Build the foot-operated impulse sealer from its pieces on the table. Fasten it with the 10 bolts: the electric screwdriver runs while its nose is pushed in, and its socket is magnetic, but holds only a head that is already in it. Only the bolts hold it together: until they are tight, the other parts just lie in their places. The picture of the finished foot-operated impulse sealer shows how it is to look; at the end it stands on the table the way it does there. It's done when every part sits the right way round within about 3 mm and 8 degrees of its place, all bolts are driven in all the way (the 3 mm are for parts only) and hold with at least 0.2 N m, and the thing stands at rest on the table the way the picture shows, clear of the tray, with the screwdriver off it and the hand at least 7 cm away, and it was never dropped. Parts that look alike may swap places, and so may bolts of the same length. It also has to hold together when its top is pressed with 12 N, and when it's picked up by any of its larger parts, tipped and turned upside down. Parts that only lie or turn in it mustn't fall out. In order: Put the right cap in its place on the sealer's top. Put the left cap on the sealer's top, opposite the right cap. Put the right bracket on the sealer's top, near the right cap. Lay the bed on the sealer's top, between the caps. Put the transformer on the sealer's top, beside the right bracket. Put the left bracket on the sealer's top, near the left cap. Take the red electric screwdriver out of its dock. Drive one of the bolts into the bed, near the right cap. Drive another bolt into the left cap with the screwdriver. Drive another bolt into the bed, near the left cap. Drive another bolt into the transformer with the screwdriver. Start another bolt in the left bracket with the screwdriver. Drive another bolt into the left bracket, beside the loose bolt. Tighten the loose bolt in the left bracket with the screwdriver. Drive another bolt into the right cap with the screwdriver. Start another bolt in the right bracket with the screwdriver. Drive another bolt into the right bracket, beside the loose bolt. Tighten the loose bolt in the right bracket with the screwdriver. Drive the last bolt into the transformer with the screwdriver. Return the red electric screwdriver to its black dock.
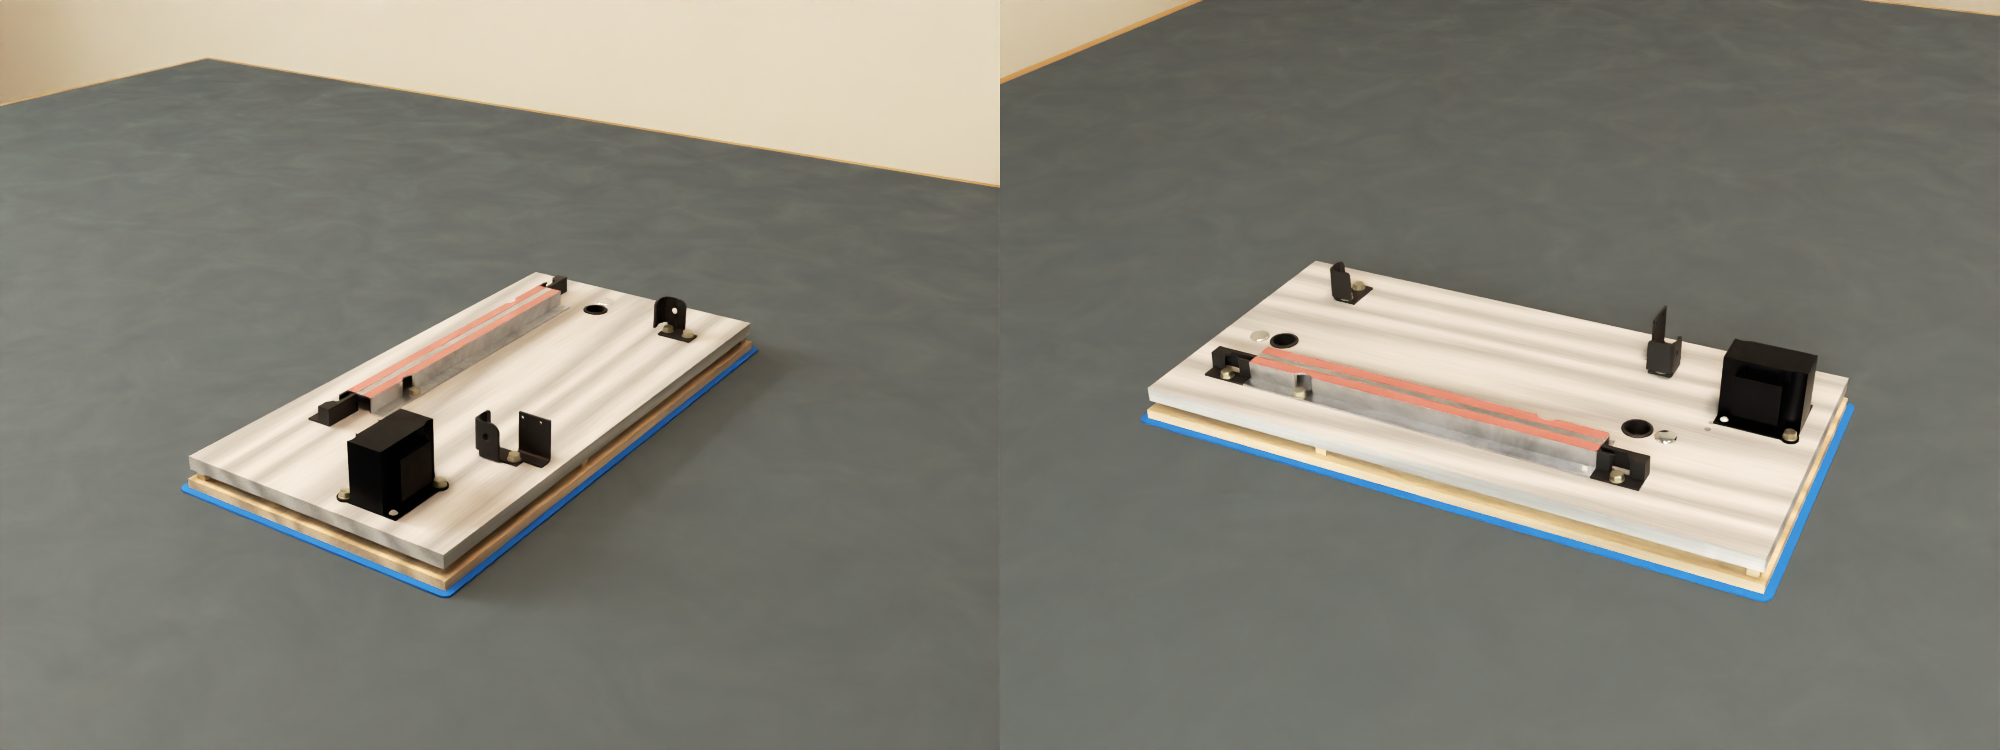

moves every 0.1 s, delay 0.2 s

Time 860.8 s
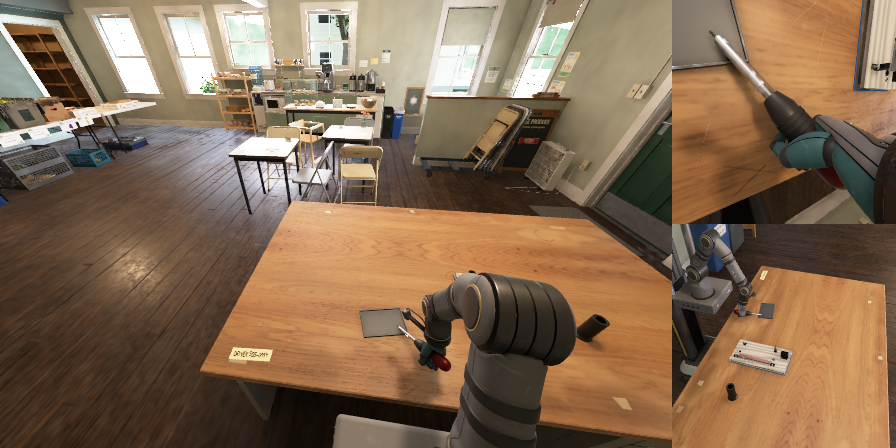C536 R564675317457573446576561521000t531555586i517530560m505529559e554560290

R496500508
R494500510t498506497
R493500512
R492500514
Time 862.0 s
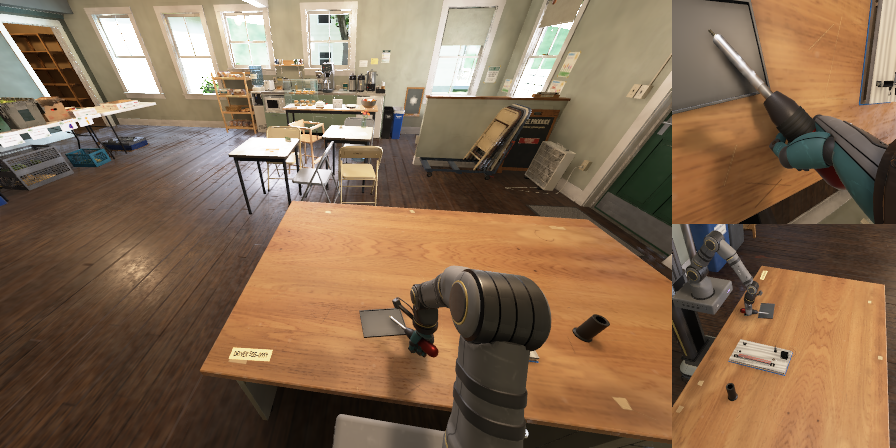C536 R558675326457573447576561522000t531555586i517530560m504529559e552563295

R495499510
R496500507
hold
hold
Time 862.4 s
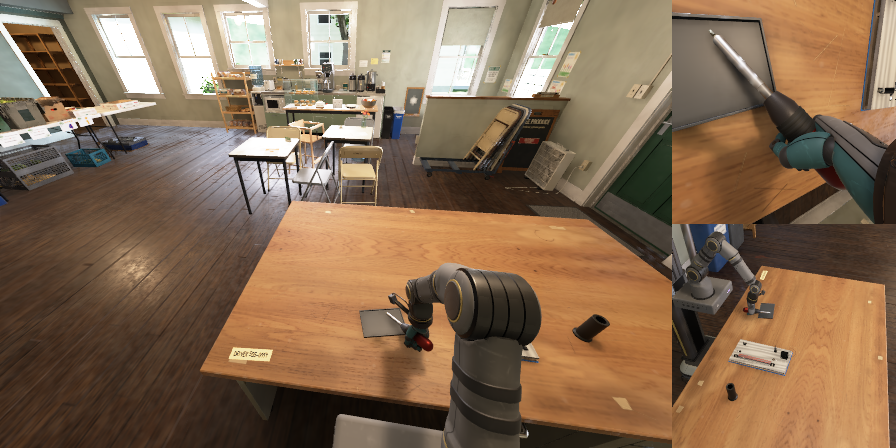C536 R556675330457573447576561522000t531555586i517530560m504529559e552564296

R500499501
hold
hold
hold
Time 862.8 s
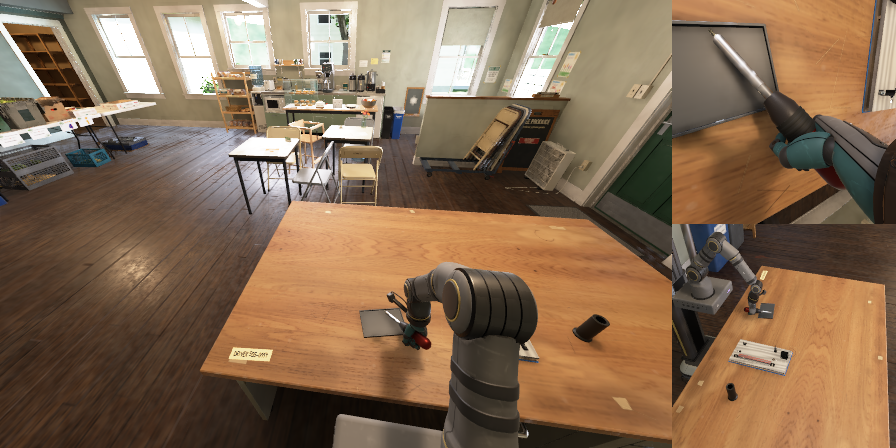C536 R556675331457573447576561522000t531555586i517530560m504529559e552564297

Rm500510487
hold
hold
hold
Rt497507495
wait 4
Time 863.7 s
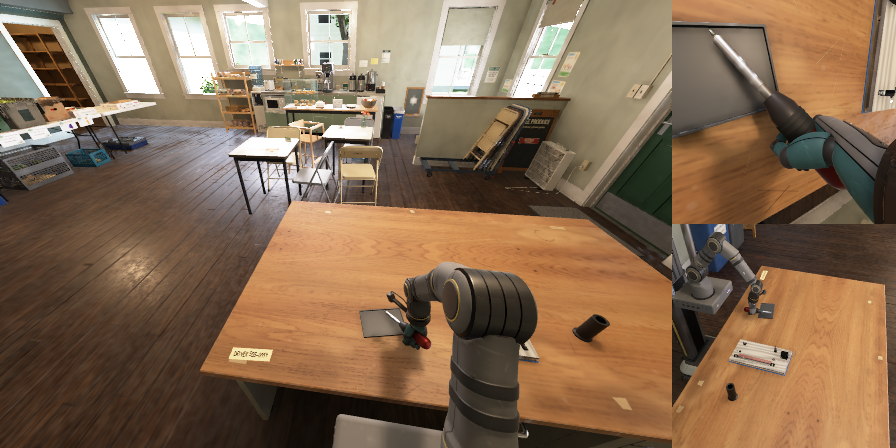C536 R556675331457573447576561522000t530555586i516530560m505529559e552564297

hold
hold
Rt498506497
hold
hold
hold
Rm501510487
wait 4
R500499502t499507496m500510487
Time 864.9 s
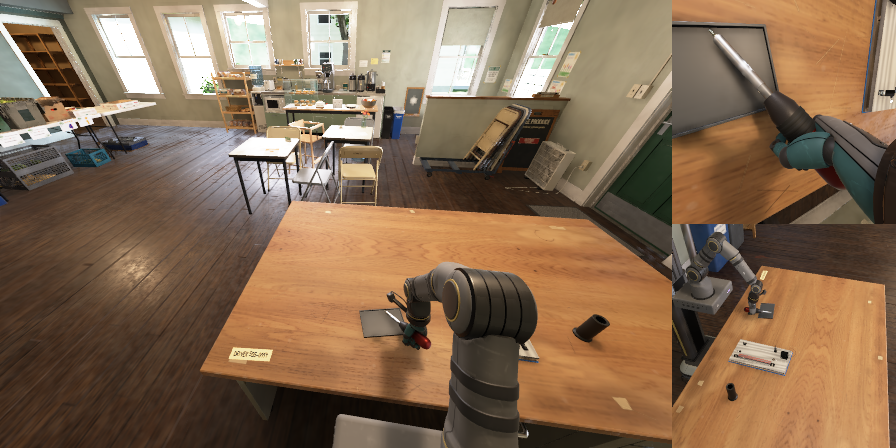C536 R556675331457573446576561522000t530555586i516530560m505529559e552564297

R500499503
R499500503m499510487
R499500503
hold
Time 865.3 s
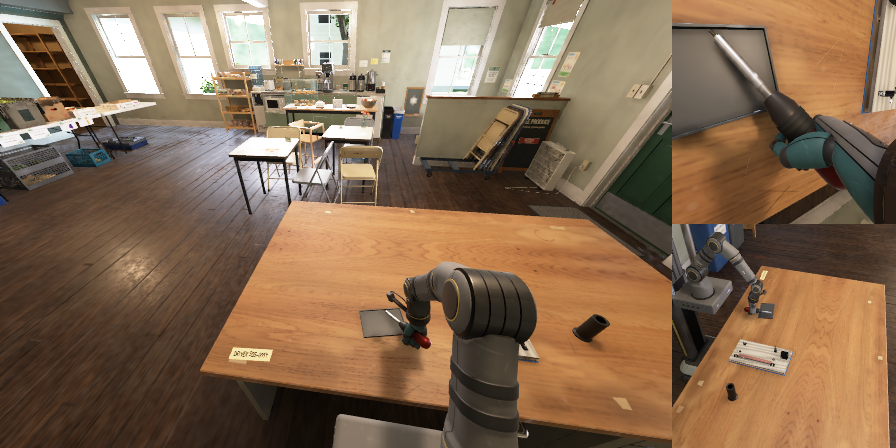C536 R556675331457573446576561522000t531555586i517530560m505529559e552565297

Rt498507495
R500499501
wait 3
R500500501
hold
